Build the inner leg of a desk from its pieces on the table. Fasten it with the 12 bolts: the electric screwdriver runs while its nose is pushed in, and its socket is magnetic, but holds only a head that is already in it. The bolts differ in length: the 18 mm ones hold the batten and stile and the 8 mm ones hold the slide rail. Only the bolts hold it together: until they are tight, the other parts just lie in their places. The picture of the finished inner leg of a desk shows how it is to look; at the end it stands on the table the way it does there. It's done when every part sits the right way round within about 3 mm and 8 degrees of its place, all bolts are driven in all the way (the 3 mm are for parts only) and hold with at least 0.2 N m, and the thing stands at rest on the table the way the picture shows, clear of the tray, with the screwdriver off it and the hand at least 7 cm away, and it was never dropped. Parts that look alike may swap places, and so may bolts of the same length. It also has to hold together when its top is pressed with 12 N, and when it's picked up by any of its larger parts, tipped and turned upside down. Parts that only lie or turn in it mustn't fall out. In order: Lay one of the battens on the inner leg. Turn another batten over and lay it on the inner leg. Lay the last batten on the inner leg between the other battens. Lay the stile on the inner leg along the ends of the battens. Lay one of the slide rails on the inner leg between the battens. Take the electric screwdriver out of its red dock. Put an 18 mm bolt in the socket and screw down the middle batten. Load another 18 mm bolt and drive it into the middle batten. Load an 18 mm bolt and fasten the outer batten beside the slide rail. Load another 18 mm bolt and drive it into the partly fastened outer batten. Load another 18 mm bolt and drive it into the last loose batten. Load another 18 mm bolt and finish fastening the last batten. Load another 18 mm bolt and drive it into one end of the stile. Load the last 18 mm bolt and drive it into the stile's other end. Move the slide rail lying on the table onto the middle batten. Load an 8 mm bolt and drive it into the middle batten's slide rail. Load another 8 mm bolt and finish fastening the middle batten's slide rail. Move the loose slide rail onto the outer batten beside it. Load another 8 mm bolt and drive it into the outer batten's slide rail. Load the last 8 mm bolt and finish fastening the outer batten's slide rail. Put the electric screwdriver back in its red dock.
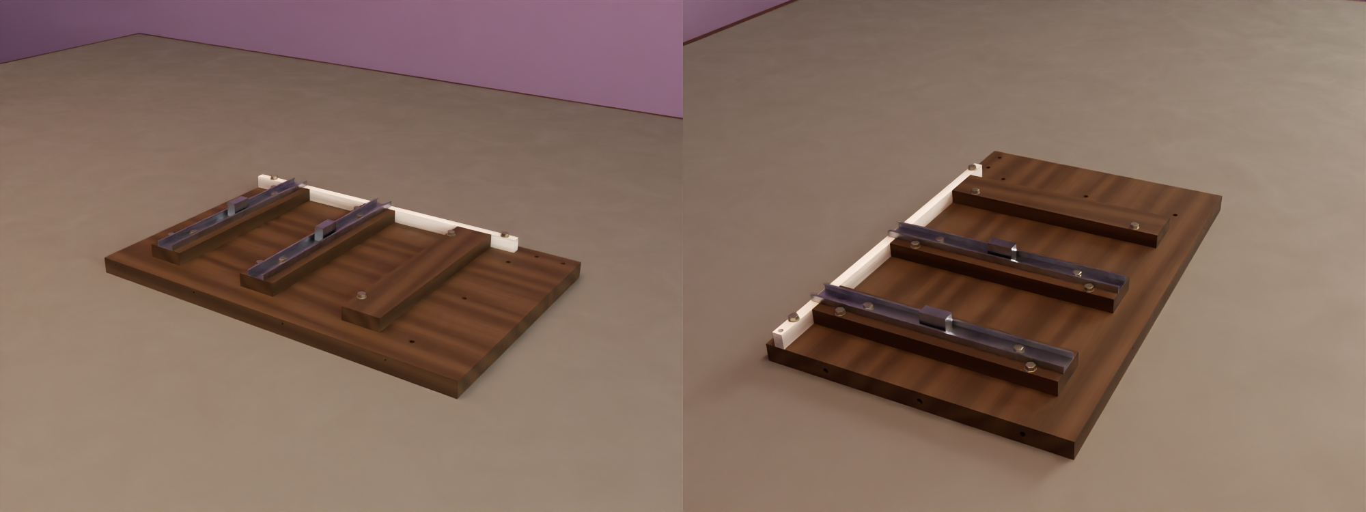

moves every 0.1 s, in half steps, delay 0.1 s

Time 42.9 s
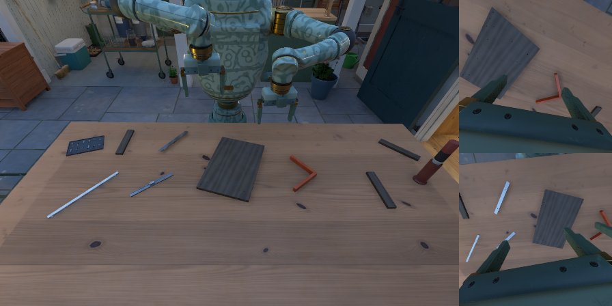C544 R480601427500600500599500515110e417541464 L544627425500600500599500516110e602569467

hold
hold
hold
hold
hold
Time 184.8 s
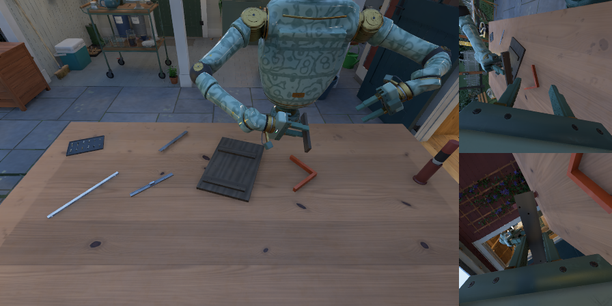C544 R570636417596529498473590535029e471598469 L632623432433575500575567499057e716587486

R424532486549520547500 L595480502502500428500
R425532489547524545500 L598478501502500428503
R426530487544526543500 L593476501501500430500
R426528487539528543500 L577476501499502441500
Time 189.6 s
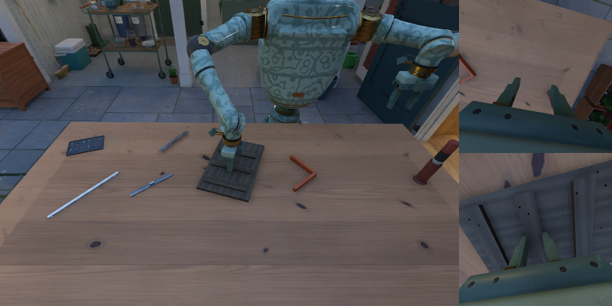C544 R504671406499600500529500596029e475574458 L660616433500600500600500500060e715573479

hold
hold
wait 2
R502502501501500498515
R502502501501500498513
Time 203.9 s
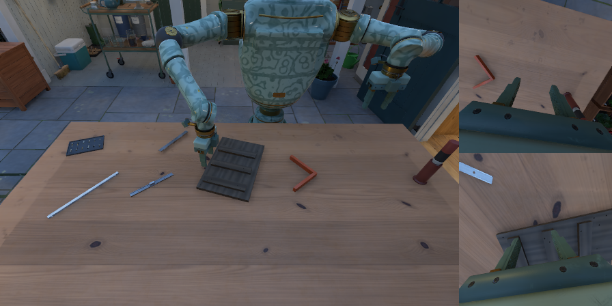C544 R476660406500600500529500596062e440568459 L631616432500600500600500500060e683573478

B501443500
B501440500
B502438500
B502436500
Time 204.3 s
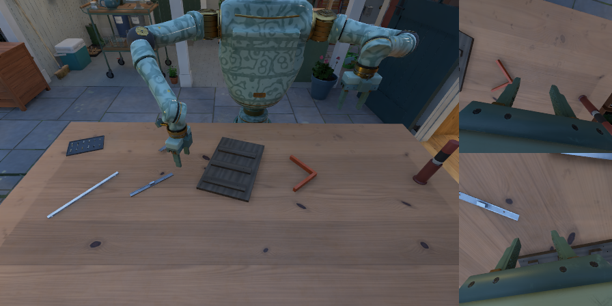C544 R450660405500600500529500596062e414568459 L606616431500600500600500500060e657573477

B502435500
B502434500
B502435500
B502436500
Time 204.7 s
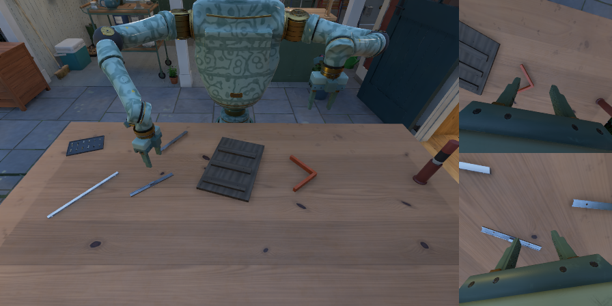C544 R422660404500600500529500596062e386568458 L577616430500600500600500500060e628573477

B502437499
B501438500
B501441500
B502444500
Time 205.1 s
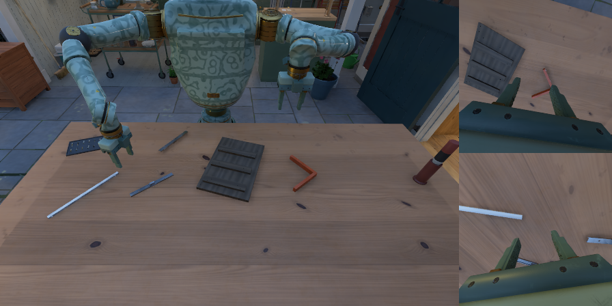C544 R395660404500600500529500596062e359568457 L550616430500600500600500500060e602573476

B502447500
B501452500
B501456500
B501460500
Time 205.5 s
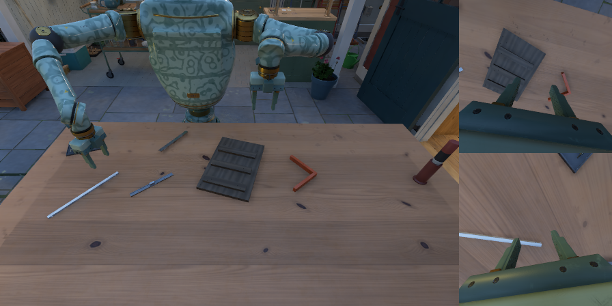C544 R372660403500600500529500596062e338568457 L528616429500600500600500500060e580573475

B501466500
B501471500
B501477500
B500483500
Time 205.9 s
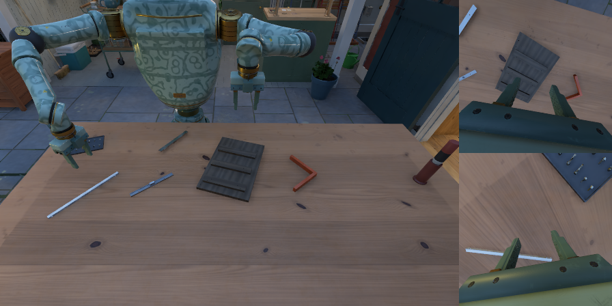C544 R358660403500600500529500596062e325568456 L514616429500600500600500500060e567573475

B500489500
B500494500
hold
hold
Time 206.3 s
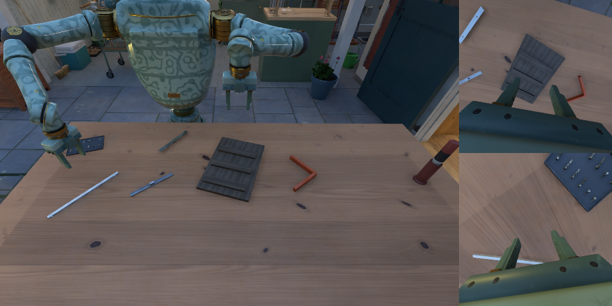C544 R354660403500600500529500596062e322568456 L510616429500600500600500500060e564573475

hold
hold
hold
hold
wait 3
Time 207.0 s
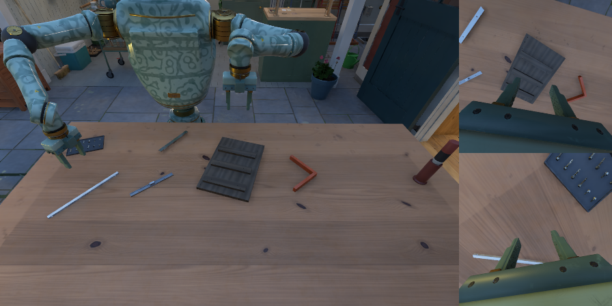C544 R354660403500600500529500596062e322568456 L510616429500600500600500500060e564573475

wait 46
R501500498500502500497
R509502485498508496500
R520506468495514492491
R535512444491524488500
R544516424489534484492
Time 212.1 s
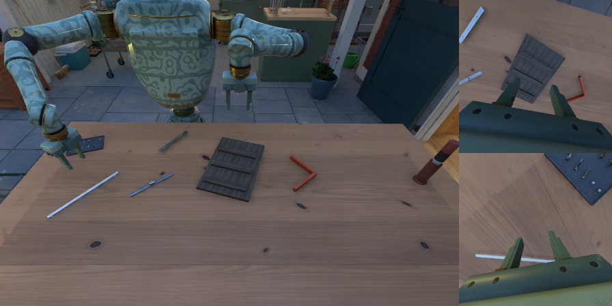C544 R357661398504600498537501593050e325571453 L510616429500600500600500500060e564573475

R546516418488538481500
R543514423490534482500
R534510441492526486500
R525506464495518490500
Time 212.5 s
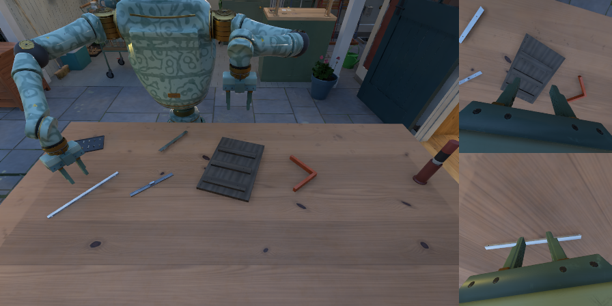C544 R366665381515598489559501581042e335579447 L510616429500600500600500500060e564573475

R513502482
R503500495497502498503
R500500500
R499498502500500500495
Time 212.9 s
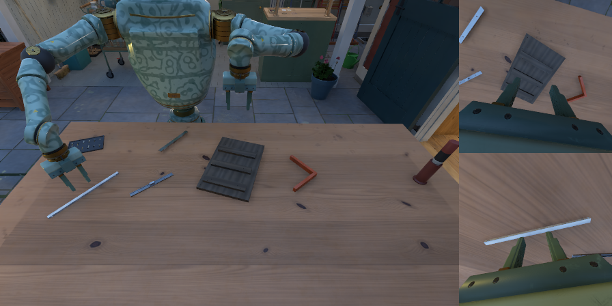C544 R369665377517597485564500577045e336581447 L510616429500600500600500500060e564573475

hold
hold
R500500500
hold
hold
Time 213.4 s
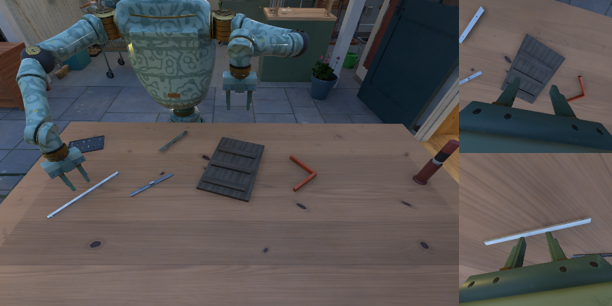C544 R369665377517597486564500577040e336581447 L510616429500600500600500500060e564573475

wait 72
R500500500499492502503
R500500500499478506500
R500500500496460510493
R501500498496444514500
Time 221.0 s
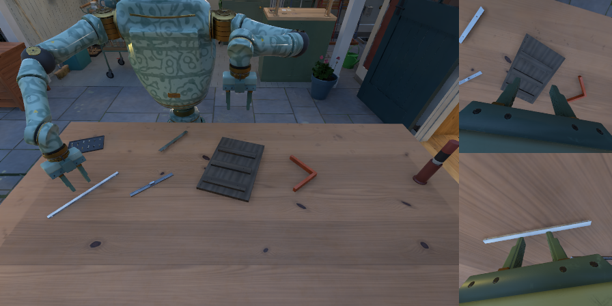C544 R369665377516598487554502584043e338581446 L510616429500600500600500500060e564573475

R501502498496436514496
R504502498496432514500
R503504499498432515500
R501502498499432513500
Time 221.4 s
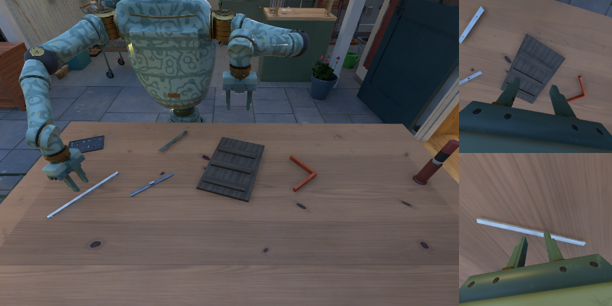C544 R369666377511599491508508599034e342581443 L510616429500600500600500500060e564573475

R502502497502432513495
R504502498502432513500
R504502498501432510500
R503502499504432509500
